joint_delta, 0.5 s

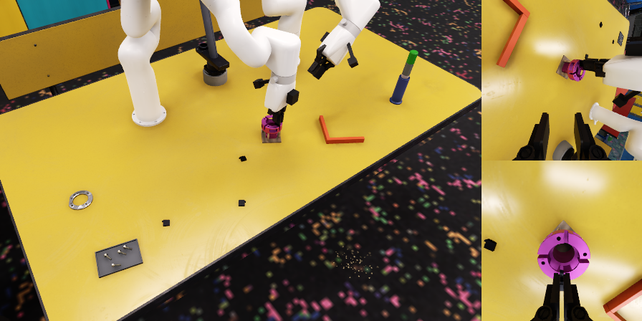R joints 45 12 -5 123 1 46 -154, 431 -22 870, -1 -1 -100, -21 98 -1, 4. L joints 21 -20 -19 151 48 57 -28, 386 180 949, -1 -71 -71, 1 -71 71, 31. Camera 1148 -681 1674, -56 40 -73, 57 82 1

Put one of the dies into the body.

R498510502505501485499496
